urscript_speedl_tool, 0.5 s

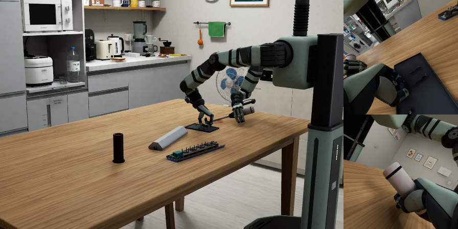R 374 543 2215, 18 80 -57, -36 -48 -80, 0, tips 12 41 100, 18 42 103, 4 30 97, -10 37 99. L 175 567 2159, -13 96 -25, -95 -5 30, 0, tips 15 -34 89, 16 -45 90, 5 -37 61, -9 -34 54. Base. Camera 1326, 0 23 97, 100 -1 0

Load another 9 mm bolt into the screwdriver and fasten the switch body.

speedl(in_tool([-0.001, 0.000, 0.000, 0.00, 0.00, 0.00]), a=5) # right
rq_move(255) # right
set_thumb([0.000, 0.000, 0.000]) # right
set_index([0.000, 0.000, 0.000]) # right
set_middle([0.000, 0.000, 0.000]) # right
set_ring([0.000, 0.000, 0.000]) # right
speedl(in_tool([0.006, 0.001, -0.028, 0.00, 0.00, 0.00]), a=5) # left
rq_move(255) # left
set_thumb([0.000, -0.002, -0.001]) # left
set_index([0.000, 0.000, 0.000]) # left
set_middle([0.000, 0.000, -0.006]) # left
set_ring([0.000, 0.000, -0.005]) # left
set_base([0.000, 0.000, 0.000])
